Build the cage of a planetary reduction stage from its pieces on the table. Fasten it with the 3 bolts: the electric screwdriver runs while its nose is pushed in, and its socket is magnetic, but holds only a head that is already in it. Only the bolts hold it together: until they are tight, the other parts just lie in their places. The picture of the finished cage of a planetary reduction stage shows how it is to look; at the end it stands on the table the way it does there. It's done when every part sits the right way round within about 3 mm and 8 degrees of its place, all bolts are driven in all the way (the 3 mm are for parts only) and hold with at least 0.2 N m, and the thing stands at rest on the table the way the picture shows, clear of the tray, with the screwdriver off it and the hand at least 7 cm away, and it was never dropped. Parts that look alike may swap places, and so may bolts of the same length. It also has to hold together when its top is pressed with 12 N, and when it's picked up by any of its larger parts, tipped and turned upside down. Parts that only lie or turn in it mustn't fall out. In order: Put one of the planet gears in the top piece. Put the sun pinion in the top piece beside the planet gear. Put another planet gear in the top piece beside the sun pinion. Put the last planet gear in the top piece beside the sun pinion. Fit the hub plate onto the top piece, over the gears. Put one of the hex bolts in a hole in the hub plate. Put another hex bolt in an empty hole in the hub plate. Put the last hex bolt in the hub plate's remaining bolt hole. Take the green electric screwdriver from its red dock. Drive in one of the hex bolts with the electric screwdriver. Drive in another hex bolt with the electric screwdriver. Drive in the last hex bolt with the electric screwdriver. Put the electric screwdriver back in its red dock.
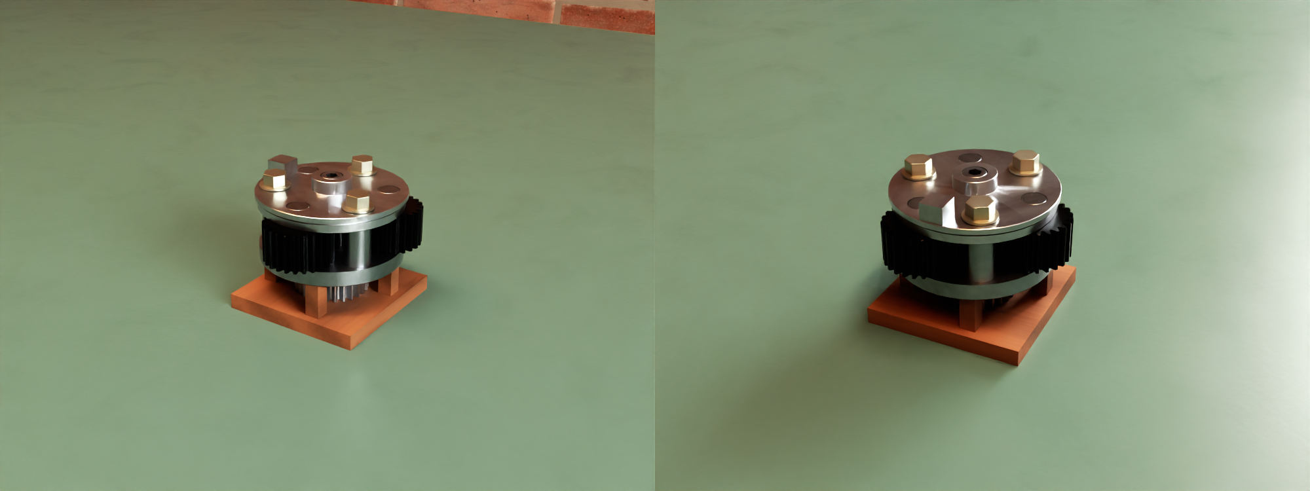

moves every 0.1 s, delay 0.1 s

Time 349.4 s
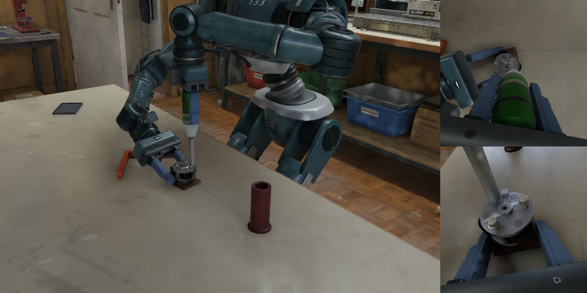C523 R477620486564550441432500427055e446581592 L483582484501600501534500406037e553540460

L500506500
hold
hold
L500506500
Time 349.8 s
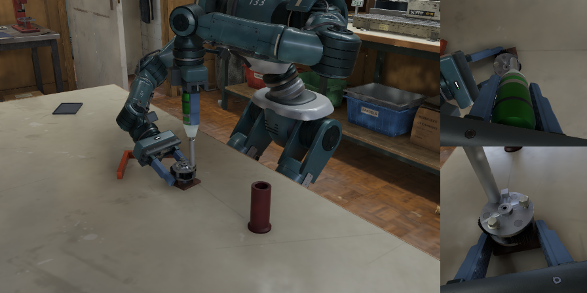C523 R477620486564550441432500427055e446581592 L483583484501600501534500406037e553540460

hold
hold
L500506500
hold
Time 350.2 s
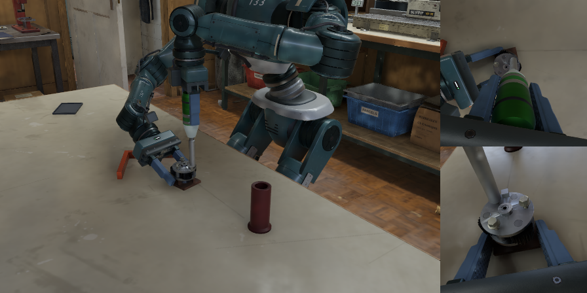C523 R477620486564550441432500427055e446581592 L483583484501600501534500406037e553540460

hold
hold
hold
hold
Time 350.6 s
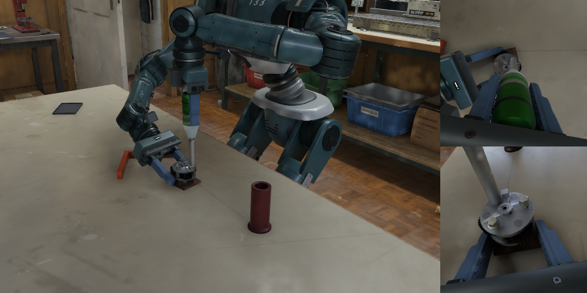C523 R477620486564550441432500427055e446581592 L483583484501600501535500406037e553540460

L500505500
hold
Le495533504
hold
